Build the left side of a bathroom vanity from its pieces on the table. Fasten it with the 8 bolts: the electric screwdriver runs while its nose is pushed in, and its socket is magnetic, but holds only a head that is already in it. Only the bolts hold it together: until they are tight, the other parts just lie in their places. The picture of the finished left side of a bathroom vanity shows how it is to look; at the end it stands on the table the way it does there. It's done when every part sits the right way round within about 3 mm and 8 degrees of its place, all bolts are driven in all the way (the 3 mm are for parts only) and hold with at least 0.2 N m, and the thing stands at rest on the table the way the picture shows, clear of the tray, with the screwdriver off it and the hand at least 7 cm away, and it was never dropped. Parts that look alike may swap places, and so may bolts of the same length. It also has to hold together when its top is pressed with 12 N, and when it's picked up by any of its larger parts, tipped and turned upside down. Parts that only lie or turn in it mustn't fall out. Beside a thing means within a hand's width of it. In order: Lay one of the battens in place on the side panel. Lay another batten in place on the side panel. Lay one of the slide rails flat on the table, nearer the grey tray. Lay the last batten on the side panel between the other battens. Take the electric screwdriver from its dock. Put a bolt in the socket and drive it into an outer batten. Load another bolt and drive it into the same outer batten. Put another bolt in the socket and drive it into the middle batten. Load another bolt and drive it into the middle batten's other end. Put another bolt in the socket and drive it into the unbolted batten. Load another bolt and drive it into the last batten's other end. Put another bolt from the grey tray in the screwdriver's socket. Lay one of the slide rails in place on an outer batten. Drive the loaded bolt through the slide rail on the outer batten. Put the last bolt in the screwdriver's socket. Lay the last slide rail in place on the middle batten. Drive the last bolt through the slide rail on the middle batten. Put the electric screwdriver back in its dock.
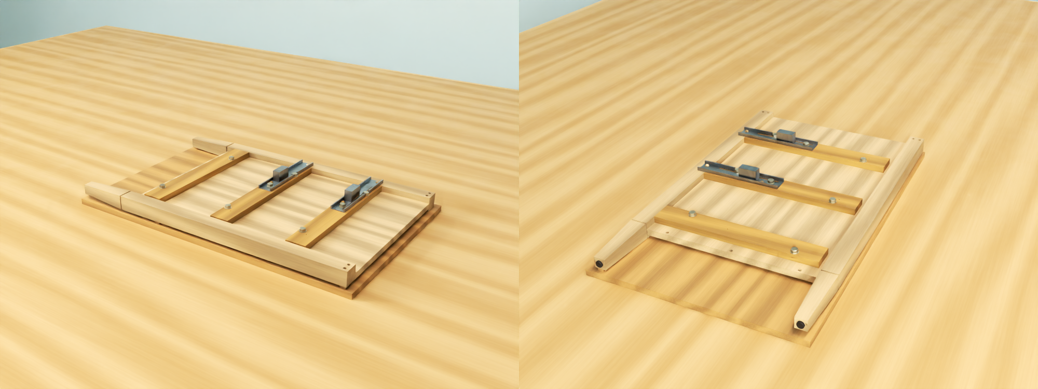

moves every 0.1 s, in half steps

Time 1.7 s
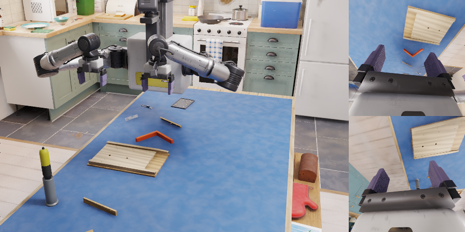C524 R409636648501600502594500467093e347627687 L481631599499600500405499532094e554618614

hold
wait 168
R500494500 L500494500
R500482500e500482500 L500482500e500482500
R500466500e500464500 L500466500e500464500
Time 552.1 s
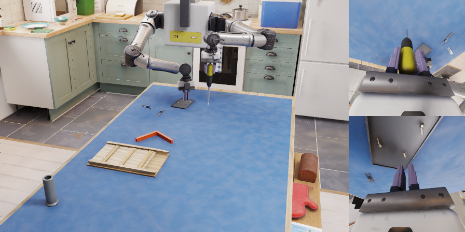C524 R519708777503597475599499511010e439647802 L547656739499600497400499507032e627614764

R500544500
R499538498
R500526500
R500510500
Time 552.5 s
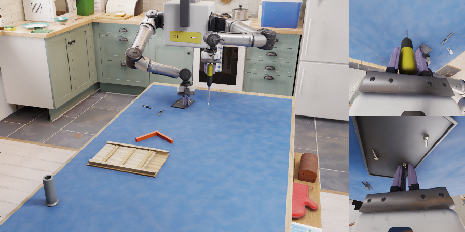C524 R519715776503597475599499511010e440651804 L547656739499600497400499507032e627614764

R500502500
R500502500498502501500
hold
R500502500500500500500
hold
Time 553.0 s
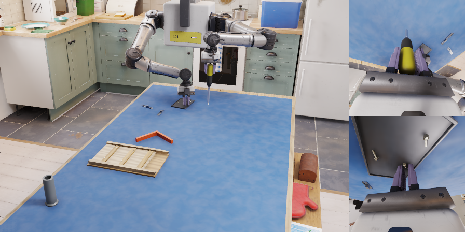C524 R519715776503597474599499510009e440651804 L547656739499600497400499507032e627614764

hold
hold
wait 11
R500502500500500500490
hold
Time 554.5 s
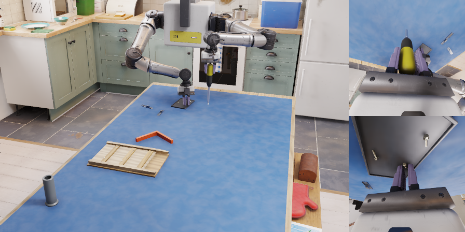C524 R519715776503597474599499510009e440651804 L547656739499600497400499507032e627614764

hold
hold
hold
hold
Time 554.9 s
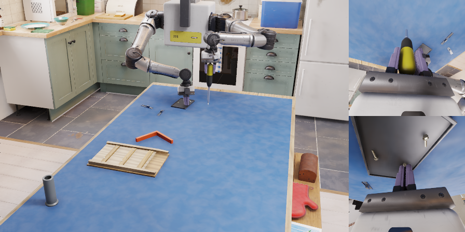C524 R520715777503597475599499510001e440651804 L547656739499600497400499507032e627614764

R499498498 L496498500
R500484500 L485498496
R493470499502504495500 L469498489
R476468495511514485500 L449498483
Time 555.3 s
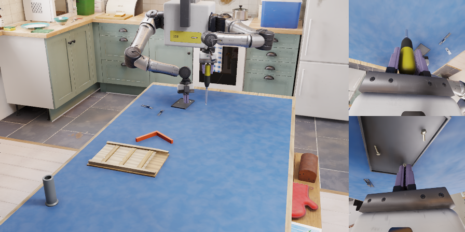C524 R519712777505597475600498509001e439649804 L544656738499600497400499507032e624614763

R458476494519522474500 L431498477
R450484495527528467500e428512540 L416500473
R450488495531532465500 L411500471
R447488494532532467500 L411500471
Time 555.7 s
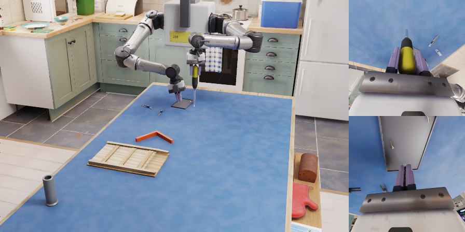C524 R509707776523597491596476486001e425651811 L527657732499600498400499507032e607615756

R447488492532530469500 L411498471498500501500
R446488495535530470500 L411498471
R446488497538530471500 L419498474
R446486495540528472500 L431500477
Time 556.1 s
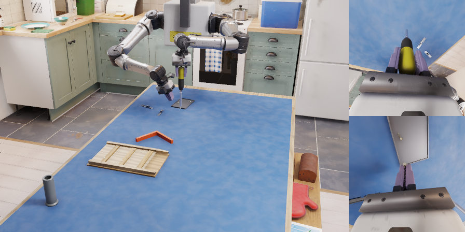C524 R496704774547588509580462453001e414652820 L506657726499600497400499507032e588615752

R447486494541526474500 L446500482
R447484494543526477500 L464498487
R448486496545524478500 L479496492
R448486496545522478500 L489498496
